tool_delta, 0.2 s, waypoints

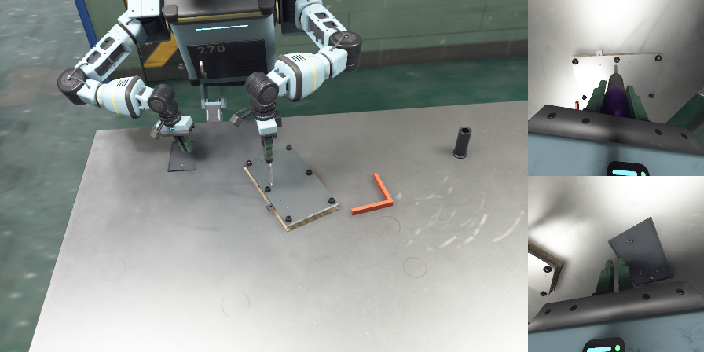R -351 1212 1354, 21 98 -5, -93 22 29, 9. L -71 1071 1184, 0 100 0, -19 0 98, 34. Base. Camera 1287, -5 71 70, 100 8 0

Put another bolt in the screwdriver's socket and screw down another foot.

R485508503483503523501 L500500499500500500466
